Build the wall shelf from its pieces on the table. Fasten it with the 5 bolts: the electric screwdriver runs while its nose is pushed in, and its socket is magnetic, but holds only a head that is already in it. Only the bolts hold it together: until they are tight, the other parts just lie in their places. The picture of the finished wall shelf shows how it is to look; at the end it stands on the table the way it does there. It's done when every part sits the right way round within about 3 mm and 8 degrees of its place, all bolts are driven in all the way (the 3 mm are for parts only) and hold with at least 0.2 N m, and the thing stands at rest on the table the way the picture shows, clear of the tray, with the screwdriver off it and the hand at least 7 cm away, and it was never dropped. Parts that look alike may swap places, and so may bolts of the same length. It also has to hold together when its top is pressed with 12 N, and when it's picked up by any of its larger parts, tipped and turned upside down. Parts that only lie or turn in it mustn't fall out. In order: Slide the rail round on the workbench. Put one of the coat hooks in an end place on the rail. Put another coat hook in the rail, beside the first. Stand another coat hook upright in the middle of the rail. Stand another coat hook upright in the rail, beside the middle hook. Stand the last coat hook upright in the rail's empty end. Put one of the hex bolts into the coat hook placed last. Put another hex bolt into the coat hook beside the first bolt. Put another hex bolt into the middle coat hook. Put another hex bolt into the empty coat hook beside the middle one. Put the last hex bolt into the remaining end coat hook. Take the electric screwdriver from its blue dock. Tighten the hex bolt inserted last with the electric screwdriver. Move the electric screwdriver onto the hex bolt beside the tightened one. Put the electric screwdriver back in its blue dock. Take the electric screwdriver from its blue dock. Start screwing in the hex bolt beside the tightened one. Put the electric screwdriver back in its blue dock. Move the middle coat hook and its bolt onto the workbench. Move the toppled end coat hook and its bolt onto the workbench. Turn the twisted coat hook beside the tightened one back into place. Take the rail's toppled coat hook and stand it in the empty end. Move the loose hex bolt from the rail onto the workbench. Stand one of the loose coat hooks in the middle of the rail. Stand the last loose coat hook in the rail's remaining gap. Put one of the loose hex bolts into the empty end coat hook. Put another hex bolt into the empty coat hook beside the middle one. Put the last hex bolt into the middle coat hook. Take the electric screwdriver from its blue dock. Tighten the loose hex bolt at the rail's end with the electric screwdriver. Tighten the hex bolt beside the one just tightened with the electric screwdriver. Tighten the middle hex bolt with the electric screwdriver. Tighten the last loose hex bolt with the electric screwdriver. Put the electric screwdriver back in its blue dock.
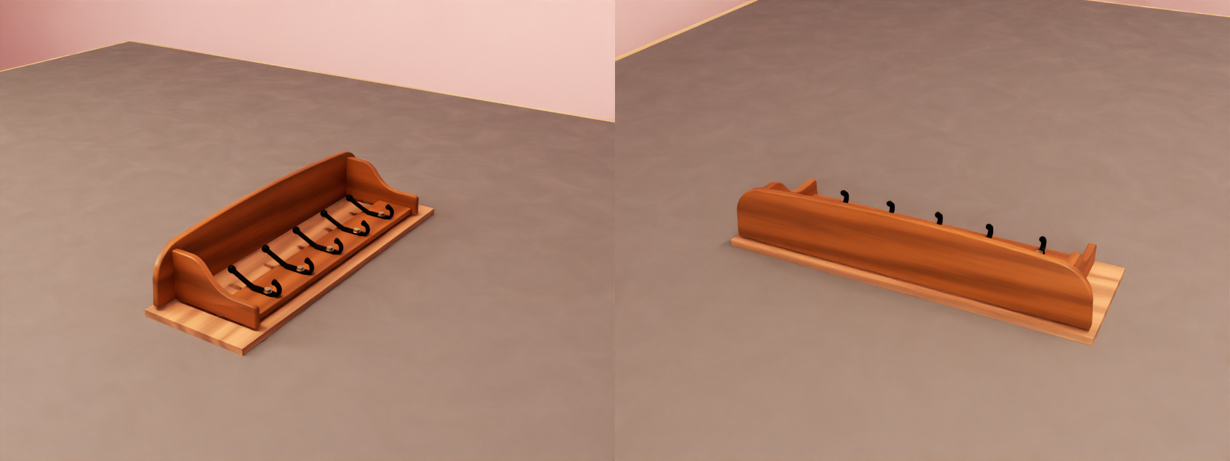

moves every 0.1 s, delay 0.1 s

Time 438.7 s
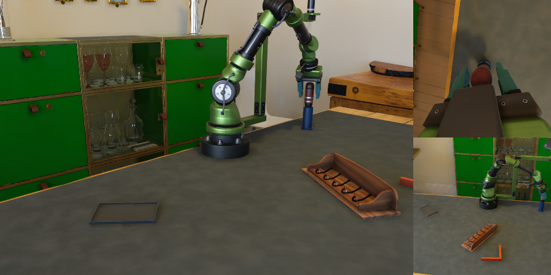C517 R600580647516593534591500458052e552493569

R500502502500500500461
R500501501
hold
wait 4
Re497498503
hold
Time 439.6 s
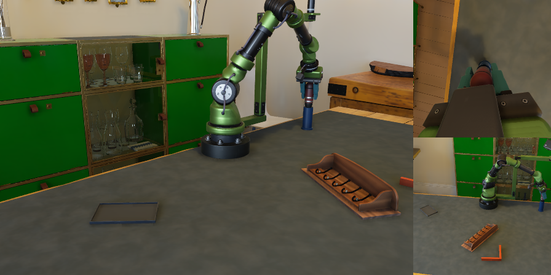C517 R601581647515593533591500458039e553494570

hold
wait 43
R500499501
R500496501
R499489501
R500482500
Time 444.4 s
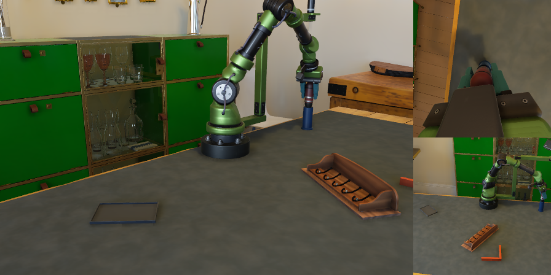C517 R601580648515593534591500458039e552493570

R500475499
R500469500
R501466500
R502464499500501500500
R506468493500505501500
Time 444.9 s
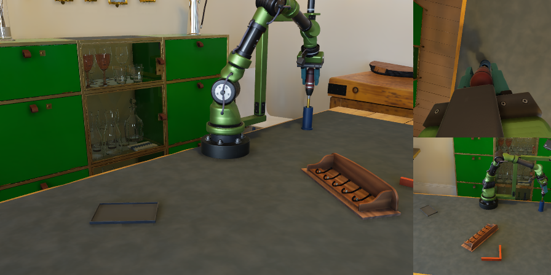C517 R601565647516593533591500458039e546490569

R511474487500508502500
R518481479499513502500
R523487472499517503500
R527494465499521505500
R530499458499525505500
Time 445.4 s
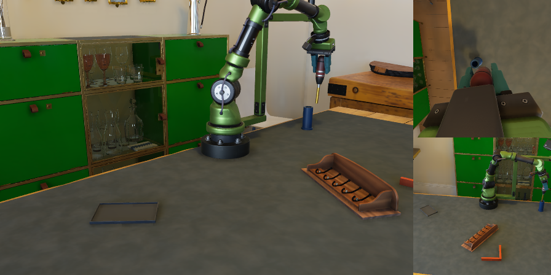C517 R610553637518594528578504438039e542488568

R530502453499527505500
R528503450499528505500
R525503448499528505500
R523503447499528505500
R521503445499529504500
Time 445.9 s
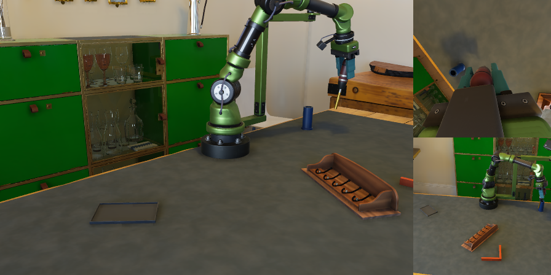C517 R626555610520597516535508407039e545490565

R518503445499529504500
R514503445499528504500
R511503444499528504500
R508503443499529504500e505505488
R505504442498529503500
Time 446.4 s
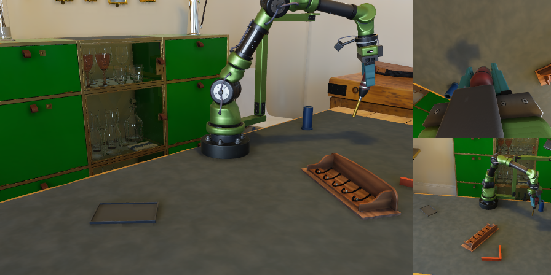C517 R635557579518598504480508402039e548492561

R501503442498528503500
R498502444498528503500
R495501445498529503500
R493501446498528503500
R490502447498528503500
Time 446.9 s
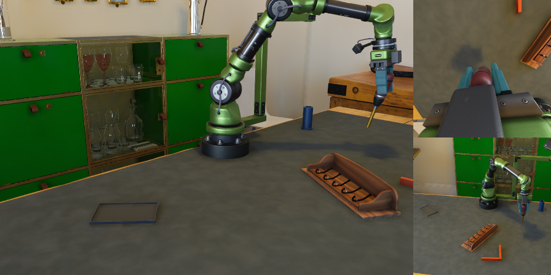C517 R634559547511599492430502428039e551494556

R488502448497528502500
R485501449496528502500
R483501450497528502500
R481501451497528502500
R479501453496527502500
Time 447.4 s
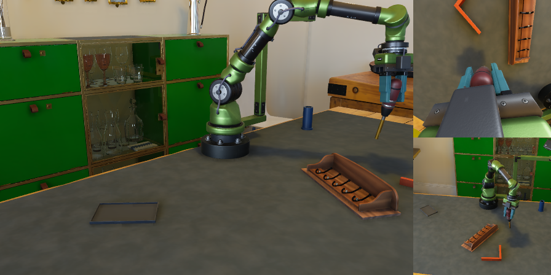C517 R627560518500599484403496475039e553497550

R477501455496526502500
R474499456495527502500
R473499458495527502500
R472499460495526501500
R471500461495526501500
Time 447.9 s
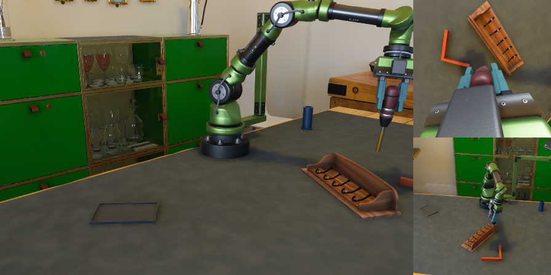C517 R613560493487597479404493527039e554500544

R471501464495526502500
R469501466494525502500e498507486
R469500468494524502500
R471502471494523502500
R474505475495520501500
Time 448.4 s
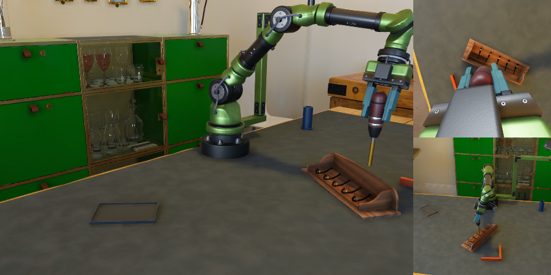C517 R597561473473594479429495570039e554504537

R479508481496516501500
R484511486497512501500
R490514491498507501500
R495515495498504500500
R498514499
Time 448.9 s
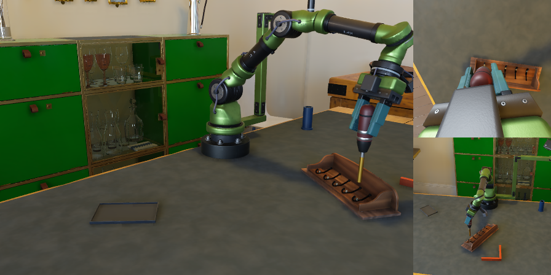C517 R588568465467592480448499585039e554507533

R500511501500500500500
R501507500
R501505500
hold
hold
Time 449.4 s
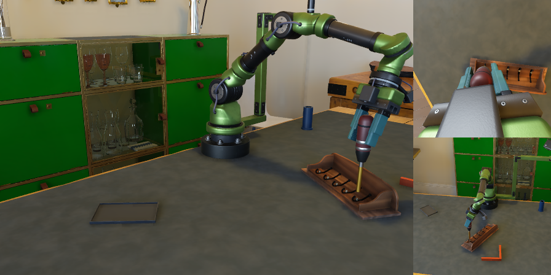C517 R588573465467592480448500586039e554508532

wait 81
R500500500
R500502500
R500504500
R500506500
R500506500
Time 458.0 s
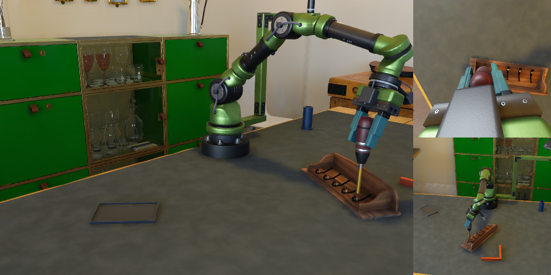C517 R588574465467592480448500586039e554508532

R500505500
R500503500
hold
hold
hold
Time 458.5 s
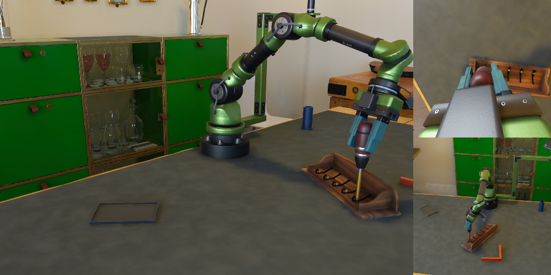C517 R588577465467592480448500586039e555508532

hold
Re503501503
hold
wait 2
R500499501500501500500
R500499501500502500500
